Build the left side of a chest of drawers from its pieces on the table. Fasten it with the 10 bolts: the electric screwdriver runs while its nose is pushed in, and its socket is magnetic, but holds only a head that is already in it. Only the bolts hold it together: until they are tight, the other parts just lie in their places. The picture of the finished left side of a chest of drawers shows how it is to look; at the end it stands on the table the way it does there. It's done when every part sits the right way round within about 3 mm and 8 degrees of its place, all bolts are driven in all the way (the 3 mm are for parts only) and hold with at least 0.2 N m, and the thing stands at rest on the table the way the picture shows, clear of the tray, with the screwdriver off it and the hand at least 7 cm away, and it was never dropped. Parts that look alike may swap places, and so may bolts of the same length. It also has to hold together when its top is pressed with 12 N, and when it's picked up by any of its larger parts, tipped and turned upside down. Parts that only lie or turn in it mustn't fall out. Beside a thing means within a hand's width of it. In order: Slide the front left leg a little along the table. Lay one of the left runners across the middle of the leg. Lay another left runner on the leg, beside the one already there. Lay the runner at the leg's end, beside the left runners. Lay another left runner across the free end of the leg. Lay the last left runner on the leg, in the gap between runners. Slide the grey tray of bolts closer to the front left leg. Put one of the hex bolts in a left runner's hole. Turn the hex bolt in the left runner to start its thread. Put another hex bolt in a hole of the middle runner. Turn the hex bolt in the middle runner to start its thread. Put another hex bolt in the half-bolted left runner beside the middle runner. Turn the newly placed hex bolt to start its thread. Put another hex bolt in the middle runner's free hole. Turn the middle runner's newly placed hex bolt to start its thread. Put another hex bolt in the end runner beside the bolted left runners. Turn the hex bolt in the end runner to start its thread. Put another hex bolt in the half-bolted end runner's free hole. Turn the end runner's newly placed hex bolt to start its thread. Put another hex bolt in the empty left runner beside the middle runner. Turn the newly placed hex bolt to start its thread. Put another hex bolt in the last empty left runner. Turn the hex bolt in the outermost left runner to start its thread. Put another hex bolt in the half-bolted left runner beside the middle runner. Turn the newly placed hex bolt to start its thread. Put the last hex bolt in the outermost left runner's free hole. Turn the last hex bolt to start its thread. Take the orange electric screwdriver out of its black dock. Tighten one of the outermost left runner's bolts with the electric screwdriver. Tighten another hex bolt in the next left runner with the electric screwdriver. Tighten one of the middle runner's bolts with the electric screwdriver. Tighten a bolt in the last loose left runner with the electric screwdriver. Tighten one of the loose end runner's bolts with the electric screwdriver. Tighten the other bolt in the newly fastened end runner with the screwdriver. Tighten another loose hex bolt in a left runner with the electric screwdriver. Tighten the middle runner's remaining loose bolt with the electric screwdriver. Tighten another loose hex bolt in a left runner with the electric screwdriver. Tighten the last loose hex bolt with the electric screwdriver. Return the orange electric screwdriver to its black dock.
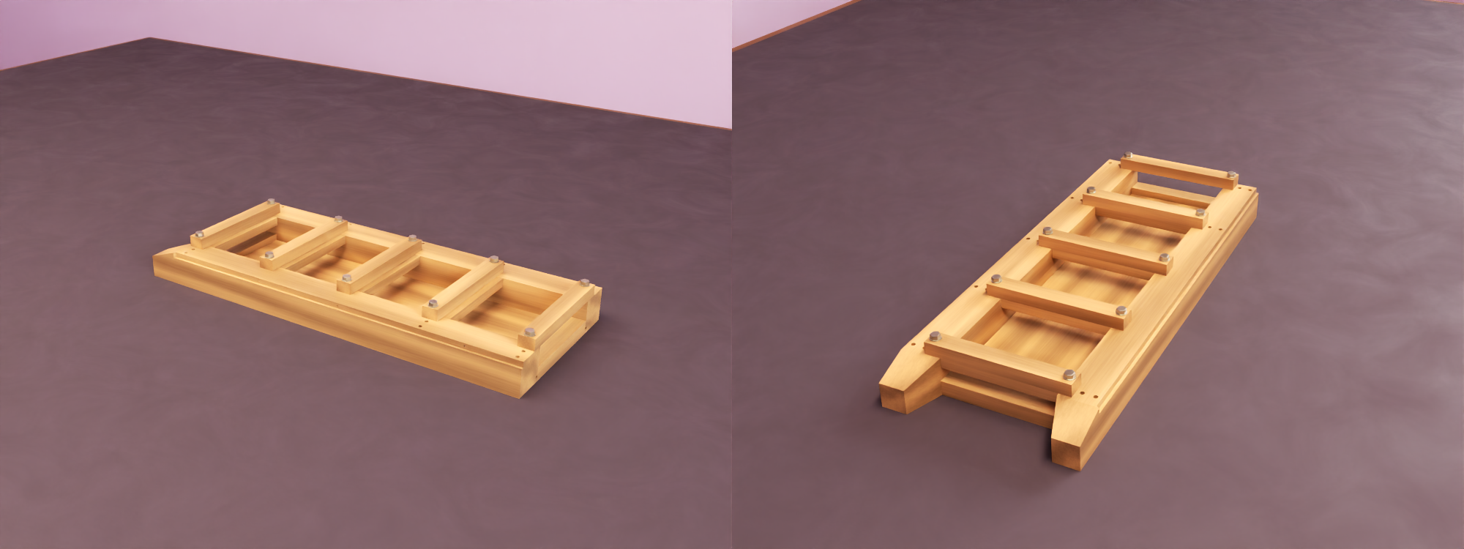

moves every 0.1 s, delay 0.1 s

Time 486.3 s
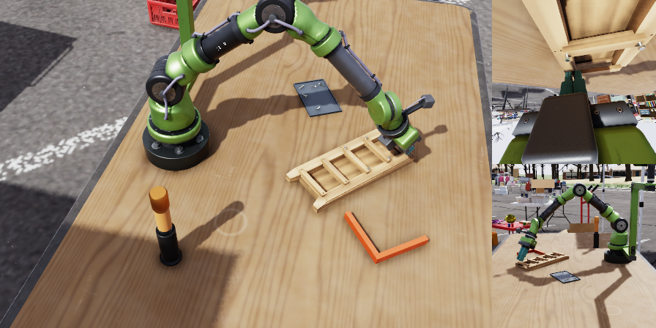C548 R607711458550582528447503585006e520616458

R500503500
R500502500
R500502500
hold
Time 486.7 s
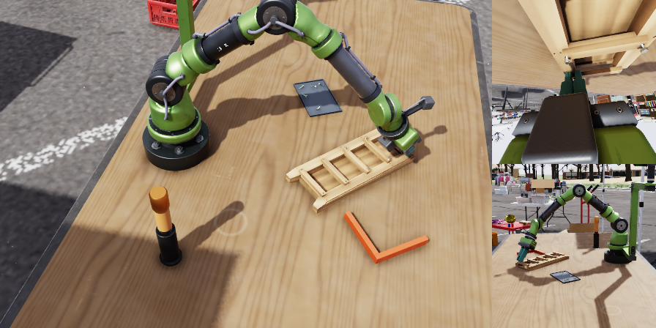C548 R608711458550582528447503585006e520616458

hold
hold
hold
hold
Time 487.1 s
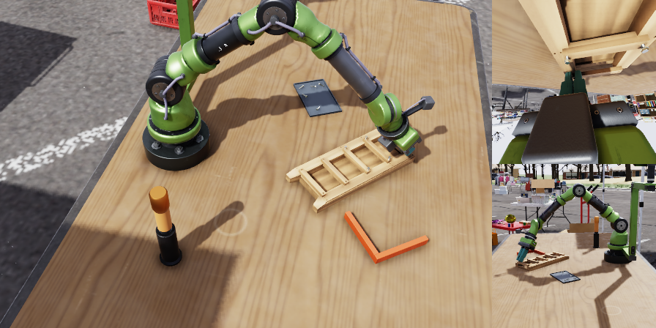C548 R608711458550582528447503585006e520616458

hold
hold
hold
R499501500
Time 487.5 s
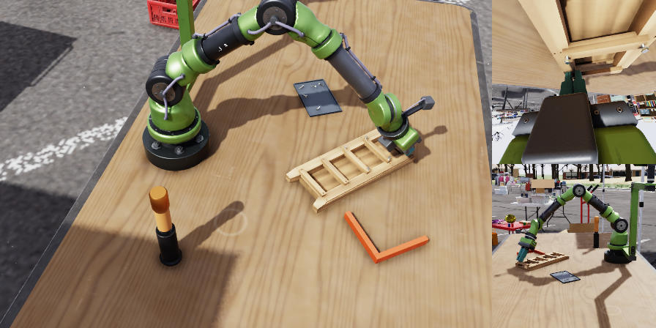C548 R608711458550582528447503585006e520616458

R499500500
R499499500
R499499499
R499500499
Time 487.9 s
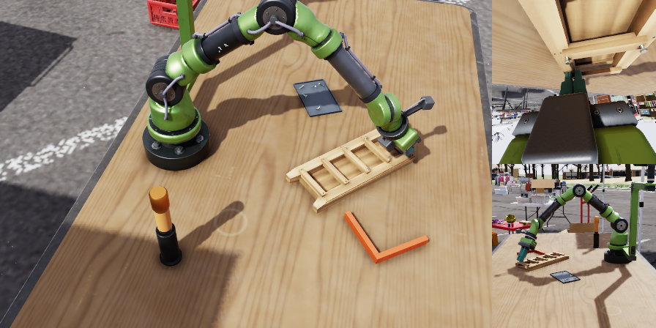C548 R607711458550582528447503585006e520616458

hold
R500501500
R500502500
hold
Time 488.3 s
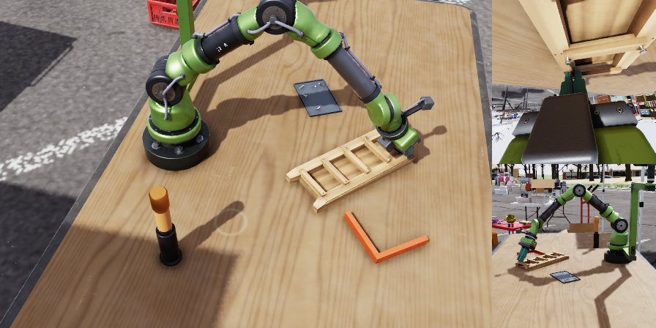C548 R607711458550582528447503585006e520616458

hold
hold
hold
Re502501505
hold
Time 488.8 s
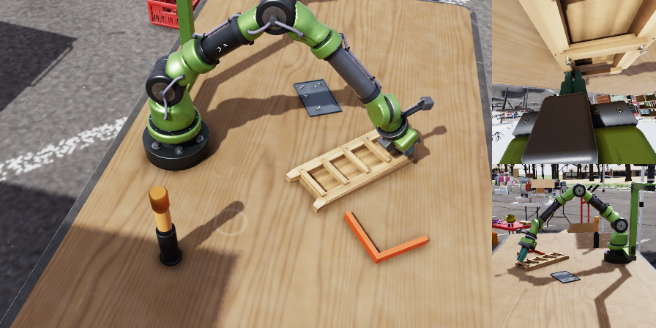C548 R607712458550582528447503585006e520616459

hold
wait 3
R500499500
hold
R500498500
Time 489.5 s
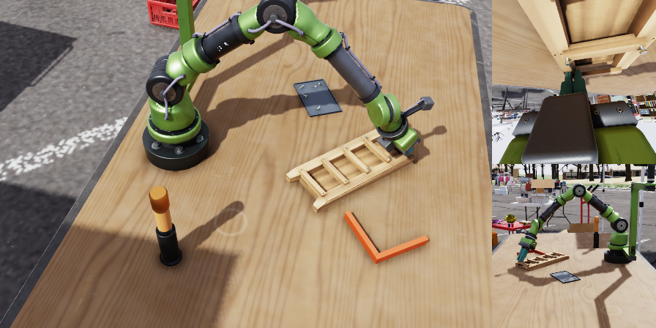C548 R607712458550582528447503585006e520616459

R500499500
R500500500
hold
R500502500
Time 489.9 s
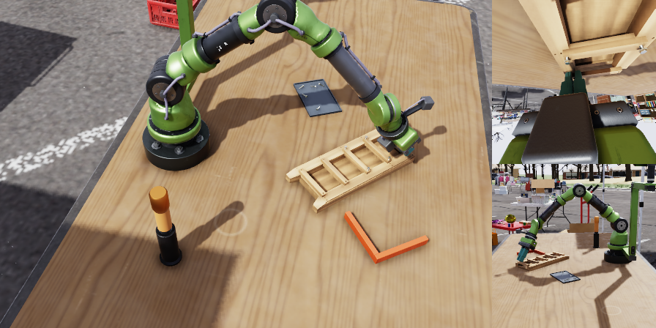C548 R607712458550582528447503585006e520616459

hold
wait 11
R500502500500500500516
hold
hold
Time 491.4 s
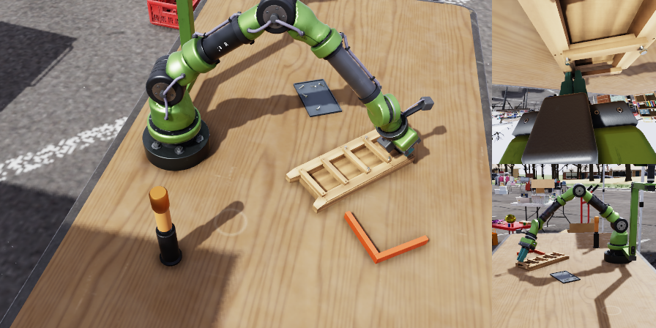C548 R607712458550582528447503585006e520616459

hold
R500501500
R500500500
hold
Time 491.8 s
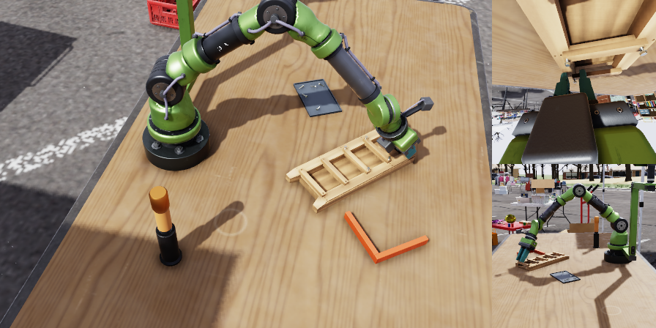C548 R607712458550582528447503585022e520616459

R500498500
R500496500
R500493501
R500489501499498500500
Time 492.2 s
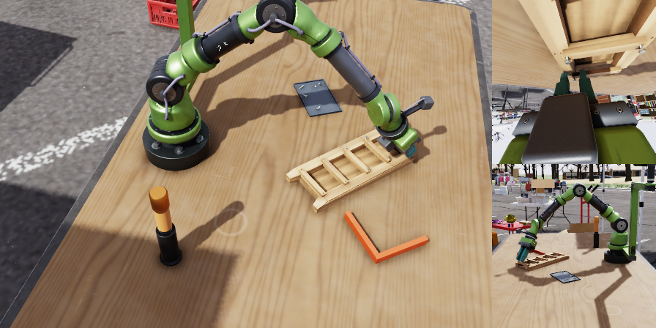C548 R607710458550582528447503585022e520615459

R500489500495491498500
R501491500489482496500
R501494500482471494500
R500498500477462493500
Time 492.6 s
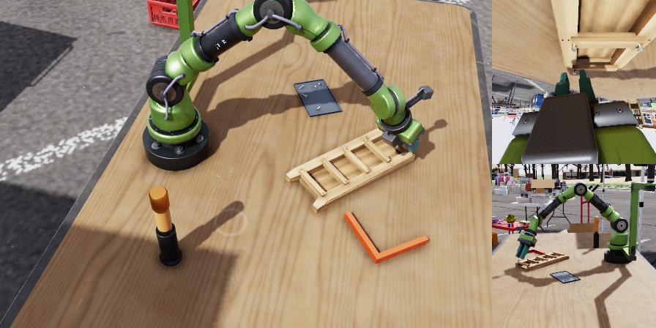C548 R607706458547584527427519566022e519614460

R501500500475457492500
R501500501475455492500
R501500500476454493500
R501501500476453493500
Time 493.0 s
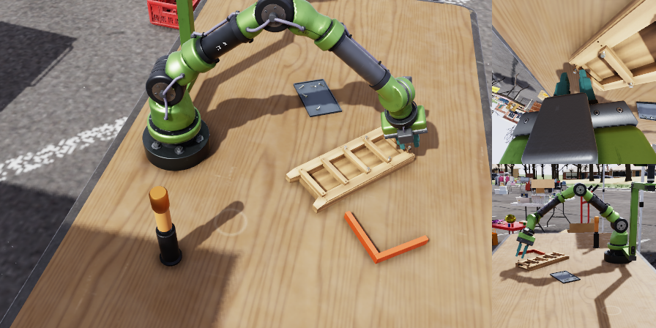C548 R608706458539589523409541496022e520615458

R500501501477453494500
R500500500479452494500
R501500500480452495500
R501500500481451496500
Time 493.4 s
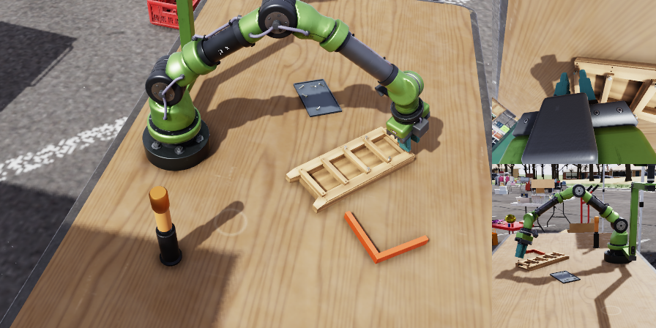C548 R608706458531593519443534426022e521617456

R500500501482451496500
R500500500483451496500
R501501501484450497500
R501500501485449499500
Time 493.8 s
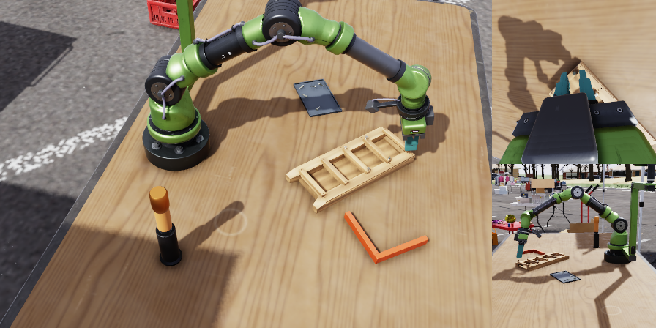C548 R608707459523596515513512402022e523621454

R501500500486449499500
R501500500487449499500
R500500501488448500500
R501500501489448500500
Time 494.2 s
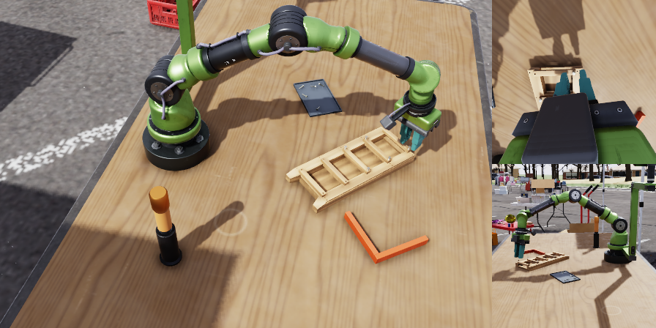C548 R608706459514599509579495438022e526625453

R501501500491448501500
R501500500492448502500
R500500500493448502500
R500500501494448503500
